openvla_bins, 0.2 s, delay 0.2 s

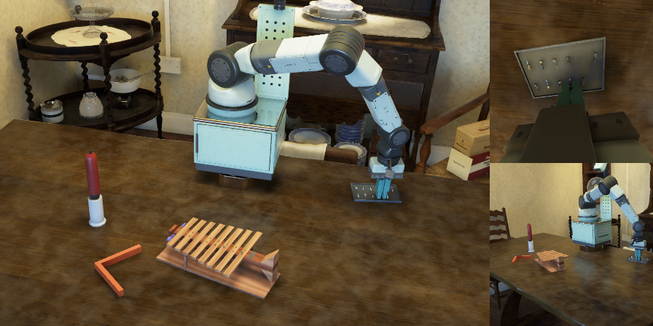R 425 94 1916, -3 83 56, 100 0 5, 6. Camera 1072, 4 -86 -51

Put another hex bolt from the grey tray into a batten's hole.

106 121 104 110 131 128 0
